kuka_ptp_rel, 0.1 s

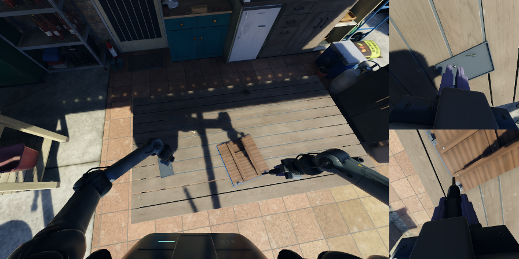R joints 20 86 -59 110 -55 -12 17, 263 -468 241, -5 6 -100, 100 2 -5, 29. L joints 27 28 -66 76 -64 -47 6, 343 180 74, -7 6 -100, -94 34 8, 10. Torso joints 735. Base. Head 0 69. Camera 216 0 1002, 36 0 -93, 0 -100 0

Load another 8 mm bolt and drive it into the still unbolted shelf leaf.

R: PTP_REL {A1 -0.43, A2 -0.47, A3 -0.40, A4 -1.22, A5 1.36, A6 -0.25, A7 -2.37}
R: GRIP(0.0)
L: PTP_REL {A1 0.31, A2 2.47, A3 -2.63, A4 2.25, A5 3.25, A6 1.09, A7 -7.17}
L: GRIP(12.6)
